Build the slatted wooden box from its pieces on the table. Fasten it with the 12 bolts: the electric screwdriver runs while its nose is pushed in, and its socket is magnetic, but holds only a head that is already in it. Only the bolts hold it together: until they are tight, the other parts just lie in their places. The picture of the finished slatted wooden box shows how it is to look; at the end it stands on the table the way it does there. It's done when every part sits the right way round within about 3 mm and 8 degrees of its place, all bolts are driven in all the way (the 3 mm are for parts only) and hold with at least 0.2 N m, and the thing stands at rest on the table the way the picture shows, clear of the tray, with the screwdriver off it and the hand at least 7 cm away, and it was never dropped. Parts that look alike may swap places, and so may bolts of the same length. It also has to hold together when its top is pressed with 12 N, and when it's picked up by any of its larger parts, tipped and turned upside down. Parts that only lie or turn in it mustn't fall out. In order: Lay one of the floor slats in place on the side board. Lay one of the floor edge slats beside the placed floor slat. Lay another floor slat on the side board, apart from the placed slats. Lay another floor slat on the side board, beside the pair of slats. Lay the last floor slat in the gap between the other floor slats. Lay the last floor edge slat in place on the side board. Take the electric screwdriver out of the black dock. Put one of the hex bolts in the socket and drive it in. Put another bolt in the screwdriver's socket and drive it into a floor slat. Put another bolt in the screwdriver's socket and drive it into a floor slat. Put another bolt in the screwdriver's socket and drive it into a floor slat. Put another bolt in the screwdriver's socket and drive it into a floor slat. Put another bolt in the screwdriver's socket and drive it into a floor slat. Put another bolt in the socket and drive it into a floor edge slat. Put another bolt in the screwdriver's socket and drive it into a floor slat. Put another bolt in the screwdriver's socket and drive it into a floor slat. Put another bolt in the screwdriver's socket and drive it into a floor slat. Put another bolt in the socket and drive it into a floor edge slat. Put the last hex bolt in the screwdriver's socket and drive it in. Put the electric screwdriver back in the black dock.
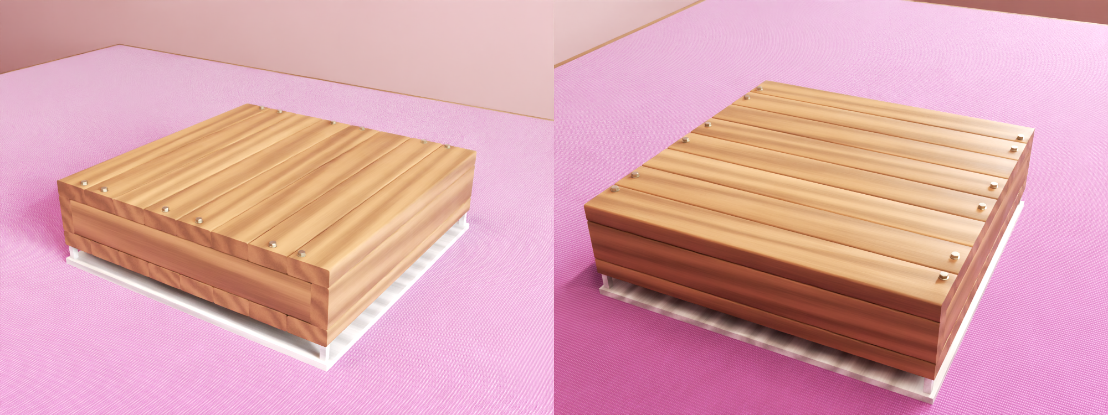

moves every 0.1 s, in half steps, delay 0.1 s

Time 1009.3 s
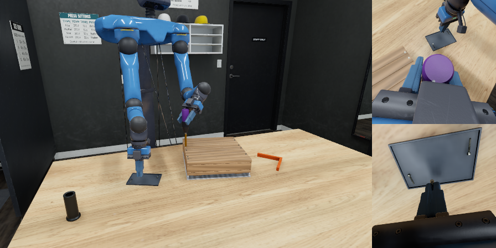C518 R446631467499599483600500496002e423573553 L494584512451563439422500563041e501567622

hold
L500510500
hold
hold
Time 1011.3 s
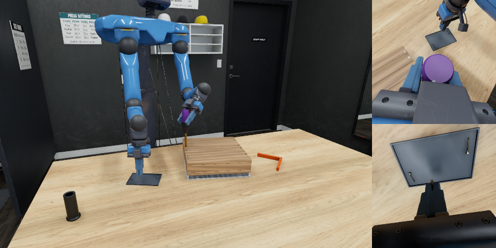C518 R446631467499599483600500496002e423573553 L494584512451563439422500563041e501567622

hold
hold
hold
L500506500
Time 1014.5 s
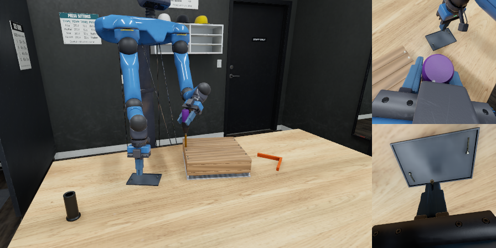C518 R446631467499599483600500496002e423573553 L494585512451563440422500563041e501567622

hold
hold
hold
hold
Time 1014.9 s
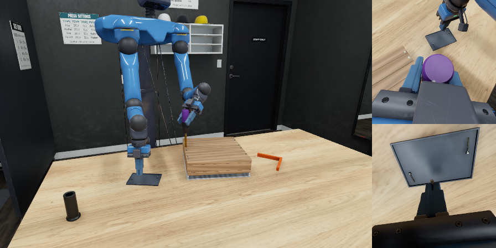C518 R446631467499599483600500496002e423573553 L494585512451563440422500563041e501567622

hold
hold
hold
hold
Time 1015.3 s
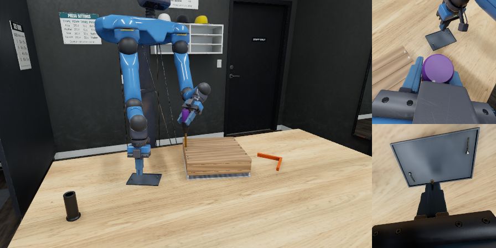C518 R446631467499599483600500496002e423573553 L494585512451563440422500563041e501567622

hold
hold
hold
hold
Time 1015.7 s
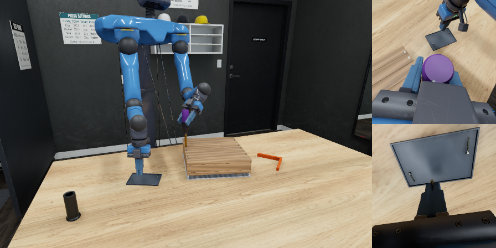C518 R446631467499599483600500496002e423573553 L494585512451563440422500563041e501567622

hold
hold
hold
hold
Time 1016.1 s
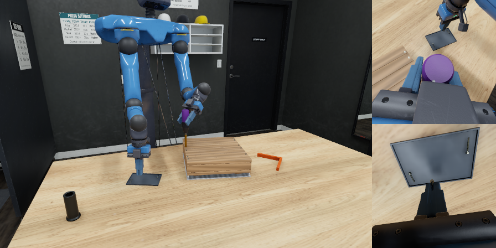C518 R446631467499599483600500496002e423573553 L494585512451563440422500563041e501567622

R502500501
R505500509505502497500 L500506500
R514500521512504494500
R522502536523508490500 L500508500
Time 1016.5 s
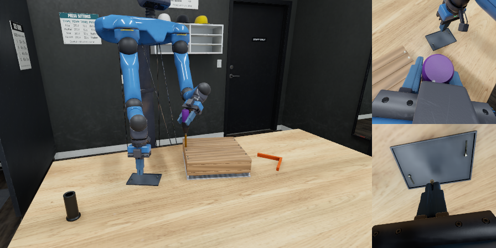C518 R448631470502599489600497494002e424572553 L494585512451563440422500563041e501567622

R530504552533512488500
R537504563541516484500 L500508500
R542502569545518482500 L500508500
R545500572548518482500
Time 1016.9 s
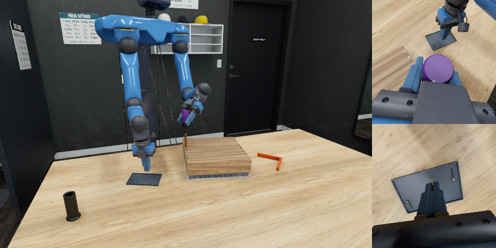C518 R456632484514597519597490479002e425571550 L494585512451563440422500563041e501567622

R546500570548518482500 L500508500
R545496569546518481500
R542496569546518481500 L499508502
R542496569546518481500 L499510502
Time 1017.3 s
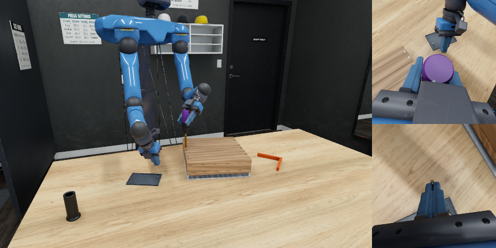C518 R465631498529585544592487464002e425569547 L494585512451563439422500563041e500567622

R543494568548518482500 L500510500
R543494568548518482500
R543494565546518481500
R544494563546518481500 L500510500
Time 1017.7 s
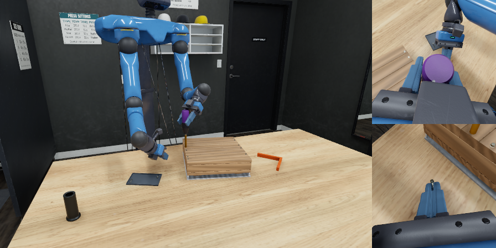C518 R475630515549556567584491446002e425569547 L494585512452563439422500562041e501567622

R544492561545518482500
R539494554540518486500 L499508502
R531496545533514488500
R519496531523510490500
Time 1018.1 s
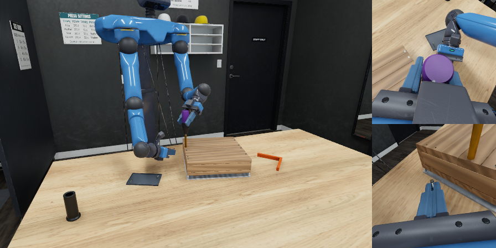C518 R483629525561532572577498436002e426569548 L494585512451563439422500563041e500567622

R512496517513506493500
hold
hold
hold
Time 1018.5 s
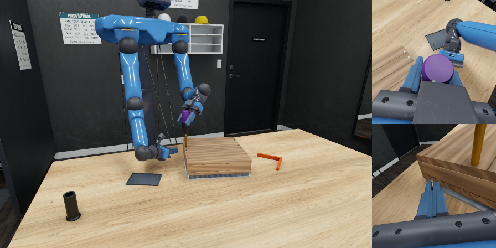C518 R484628527564526573575500434002e426570548 L494585512451563439422500563041e500567622

hold
hold
hold
hold
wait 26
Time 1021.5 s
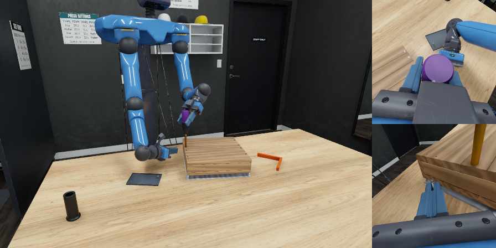C518 R484628527564526573575500434002e426570548 L494585512451563439422500563041e500567622

hold
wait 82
L500506500
L500502500
L500494500
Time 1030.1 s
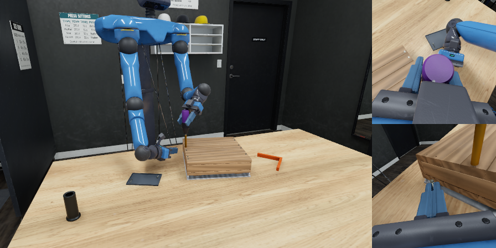C518 R484628527564526573575500434002e426570548 L494585512451563439422500563041e501567622

L499484502
L492470507
L480452515500504500500
L467460528500506500500
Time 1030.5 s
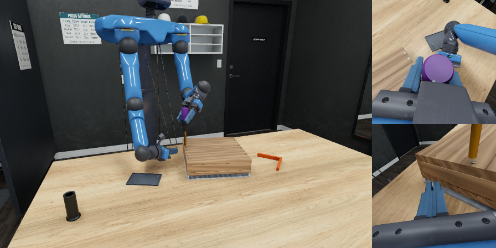C518 R484628527564526573575500434002e426570548 L491578514450563440423500564041e500567621

L457478537500508500500
L456504539499510502500
L460528534499510502500
L470540525
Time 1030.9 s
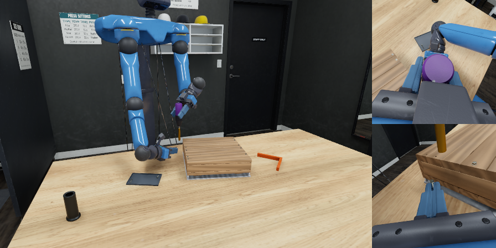C518 R484628527564526573575500434002e426570548 L482581522446563444428500569041e497571627

L483538515500504500500
L492526509
L497514503
L500506500
